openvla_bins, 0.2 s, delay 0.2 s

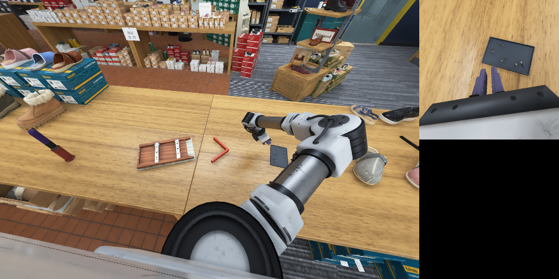R 334 10 800, 63 45 63, 19 70 -69, 11. Base. Head 9 50. Camera 694, 0 -64 -77

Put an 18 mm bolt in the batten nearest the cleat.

148 130 127 135 141 117 26 128 128 128 128 128
